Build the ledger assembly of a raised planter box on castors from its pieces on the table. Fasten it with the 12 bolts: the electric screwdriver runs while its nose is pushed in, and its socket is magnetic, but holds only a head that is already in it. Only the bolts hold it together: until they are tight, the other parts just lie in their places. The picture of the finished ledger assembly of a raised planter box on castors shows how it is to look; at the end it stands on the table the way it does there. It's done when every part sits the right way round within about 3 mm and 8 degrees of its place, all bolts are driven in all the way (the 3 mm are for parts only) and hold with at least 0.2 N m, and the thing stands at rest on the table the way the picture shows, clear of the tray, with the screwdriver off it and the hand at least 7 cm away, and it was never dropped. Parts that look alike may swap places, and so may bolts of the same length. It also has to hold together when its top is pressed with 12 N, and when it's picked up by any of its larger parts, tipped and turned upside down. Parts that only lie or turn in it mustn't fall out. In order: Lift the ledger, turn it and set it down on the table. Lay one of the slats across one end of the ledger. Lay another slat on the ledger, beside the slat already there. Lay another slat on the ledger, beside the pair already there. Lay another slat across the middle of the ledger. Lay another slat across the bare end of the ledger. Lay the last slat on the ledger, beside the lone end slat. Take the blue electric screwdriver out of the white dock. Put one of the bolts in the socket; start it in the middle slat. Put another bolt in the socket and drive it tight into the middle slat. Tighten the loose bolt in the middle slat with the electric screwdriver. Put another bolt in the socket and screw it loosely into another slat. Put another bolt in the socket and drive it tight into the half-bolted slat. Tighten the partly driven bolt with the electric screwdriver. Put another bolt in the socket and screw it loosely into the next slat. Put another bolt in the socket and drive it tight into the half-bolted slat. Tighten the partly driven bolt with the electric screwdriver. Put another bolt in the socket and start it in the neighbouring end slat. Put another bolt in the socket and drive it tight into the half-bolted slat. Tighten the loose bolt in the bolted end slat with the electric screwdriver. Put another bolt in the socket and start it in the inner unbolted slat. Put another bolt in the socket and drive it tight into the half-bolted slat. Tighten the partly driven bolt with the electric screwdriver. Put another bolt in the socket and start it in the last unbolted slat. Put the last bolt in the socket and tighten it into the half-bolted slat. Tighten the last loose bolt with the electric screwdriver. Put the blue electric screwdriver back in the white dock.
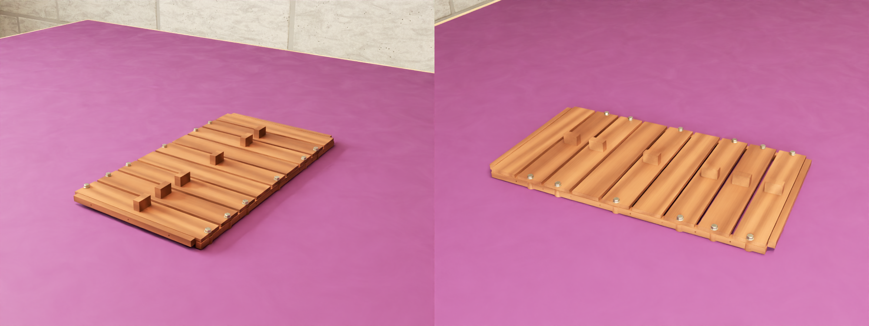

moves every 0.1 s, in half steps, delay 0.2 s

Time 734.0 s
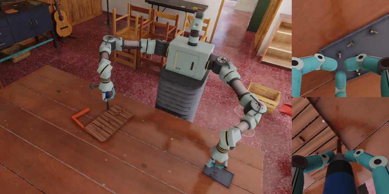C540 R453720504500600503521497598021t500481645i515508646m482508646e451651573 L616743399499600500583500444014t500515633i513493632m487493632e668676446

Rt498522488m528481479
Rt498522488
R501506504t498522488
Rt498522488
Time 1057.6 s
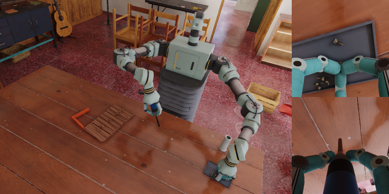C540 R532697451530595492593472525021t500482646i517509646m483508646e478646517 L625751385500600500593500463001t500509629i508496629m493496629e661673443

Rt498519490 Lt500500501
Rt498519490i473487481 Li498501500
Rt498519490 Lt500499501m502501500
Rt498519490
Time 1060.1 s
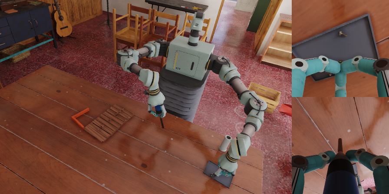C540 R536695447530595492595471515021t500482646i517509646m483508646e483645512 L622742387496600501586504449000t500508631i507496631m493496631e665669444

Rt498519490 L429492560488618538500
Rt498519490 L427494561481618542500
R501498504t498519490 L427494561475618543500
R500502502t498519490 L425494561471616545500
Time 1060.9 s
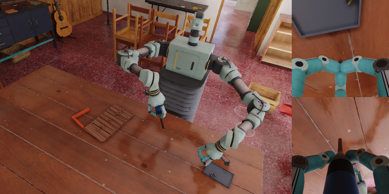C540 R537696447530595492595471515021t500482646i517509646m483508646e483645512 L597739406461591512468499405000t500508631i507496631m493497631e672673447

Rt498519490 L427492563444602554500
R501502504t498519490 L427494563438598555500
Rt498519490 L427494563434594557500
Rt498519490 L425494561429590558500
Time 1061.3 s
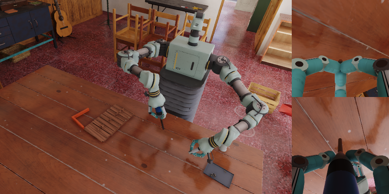C540 R537698447530595492595471515021t500482646i517509646m483508646e483646512 L584738417444581517425459447000t500508631i507496631m493497631e673678449

Rt498519490 L425496561425584559500
Rt498519490 L425496563421580560500
Rt498519490 L425496563417576562500
Rt498519490 L425494563415570563500
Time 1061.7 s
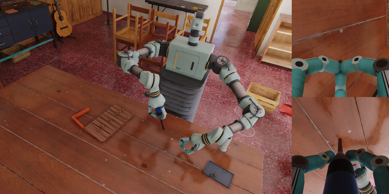C540 R537698447530595492595471515021t500482646i517509646m483508646e483647512 L571737427429567522434426513000t500508631i507496631m493497631e672686451

Rt498519490 L427494559417560560500
Rt498519490 L432492554426550553500
Rt498519490 L440488542440536542500
Rt498519490 L453486532458524529500
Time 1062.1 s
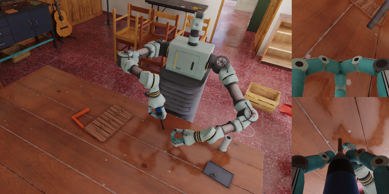C540 R537698447530595492595471515021t500482646i517509646m483508646e483647512 L557737437418551526479431569000t500508631i507496631m493497631e668697454

Rt498519490 L467486522476512516500
Rt498519490 L480488513489506508500
Rt498519490 L491492508
Rt498519490
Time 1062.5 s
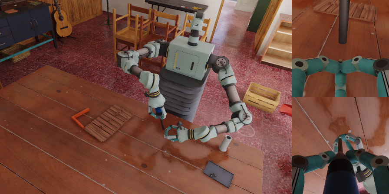C540 R537698447530595492595471515021t500482646i517509646m483508646e483647511 L548735443413541527505453588000t500508631i507496631m493497631e664704456

Rt498519490
Rt498519490
Rt498519490
Rt498519490
Rt498519490
Rt498519490
Rt498519490
Rt498519490
Rt498519490
Rt498519490
Rt498519490
Rt498519490
Rt498519490
Rt498519490
Rt498519490
Rt498519490
Rt498519490
Rt498519490
Rt498519490
Rt498519490
Rt498519490
Rt498519490
Rt498519490
Rt498519490
Rt498519490
Rt498519490
Rt498519490
Rt498519490
Rt498519490
Rt498519490
Rt498519490
Rt498519490
Rt498519490
Rt498519490
R501500504t498519490
R501510504t498519490
R503518504t498519490
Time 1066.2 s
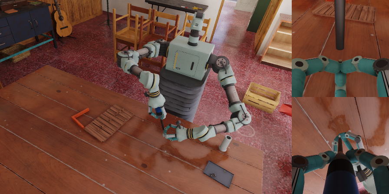C540 R537698447530595492595471515021t500482646i517509646m483508646e483647511 L547734444413540527507454589000t500508631i507496631m493497631e663704456

R503522504t498519490
R502520502t498519490
R504516501t498519490
R504512501t498519490
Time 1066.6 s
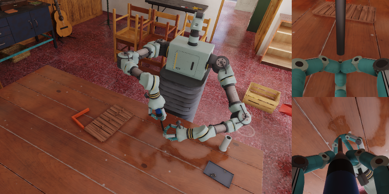C540 R538701447530595492595471515021t500482646i517509646m483508646e483649511 L547734444413540527507454589000t500508631i507496631m493497631e663704456

R505506503t498519490
R503502504492476503500t498519490
R501498504483440507500t498519490
R500496502471408511500t498519490 L498494502
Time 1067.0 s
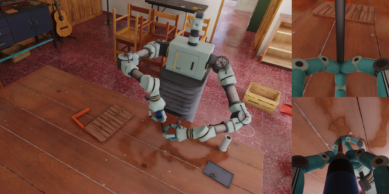C540 R538704446530595492595471515021t500482646i517509646m483508646e483651511 L547734444413540527507454589000t500508631i507496631m493497631e663704456

R500496502467394511500t498519489 Lm504502498
R500496502481436505500t498519490
R501496504502506500500t498519490
R501498504521572492500t498519490
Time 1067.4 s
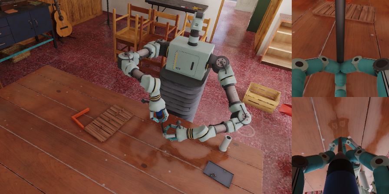C540 R538704446529595492580480557021t500482646i517509646m483508646e484649511 L547734444413540527507454589000t500508631i507496631m493497631e663704456

R499498504531604491500t498519490
R499498504535610488500t498519490
R498498502535612488500t498519490
R499498504533604489500t498519489
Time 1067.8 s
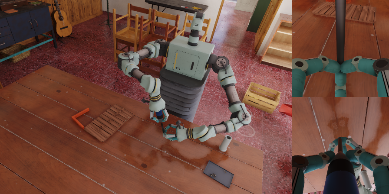C540 R539704446529595492589476538021t500482646i517509646m483508646e484650511 L547734444413540527507454589000t500508632i507496632m493497631e663704456

R499496506529594491500t498519490
R499496506513544496500t498519490
R499496504494480501500t498519490 Li496502498
R500496502477422508500t498519490m527485481
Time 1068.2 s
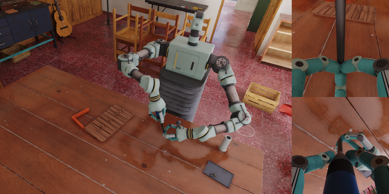C540 R538704446531595493591469474021t500482646i517509646m483508646e483652511 L547734444413540527507454588000t500508632i507496632m493497631e663704456

R502496502469396511500t498519490 L500498502
R502496502475418508500t498519490m528485480 Lt500497499
R501496504488464504500t498519490
R499496504500500500500t498519489
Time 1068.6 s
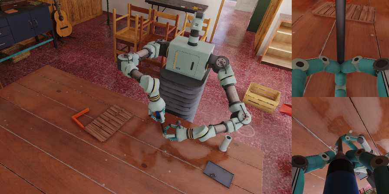C540 R538704446530595493595470501021t500482646i517509646m483508646e484651511 L547734444413540527507454589000t500508632i506496632m493497631e663704456

Rt498519489
R499496504502506500500t498519489
Rt498519490
Rt498519489
